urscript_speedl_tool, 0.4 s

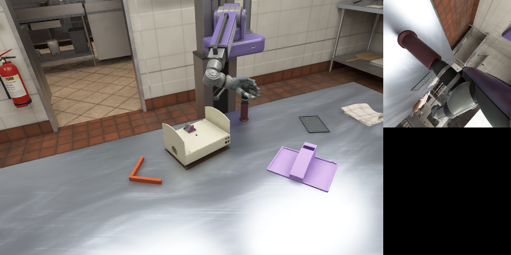R 271 556 1140, 77 20 -61, 56 26 79, 44, tips 23 13 125, 24 78 123, 5 67 120, -11 55 116, -24 44 97. Base. Camera 711, -3 53 84, 100 6 0

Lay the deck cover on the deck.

speedl(in_tool([0.000, 0.000, 0.000, 0.00, 0.00, 0.00]), a=5)
rq_move(0)
set_thumb([-0.006, -0.015, -0.003])
set_index([-0.003, 0.018, -0.005])
set_middle([-0.001, 0.036, -0.002])
set_ring([0.001, 0.036, -0.004])
set_little([0.000, 0.058, -0.010])
set_base([0.000, 0.000, 0.000])
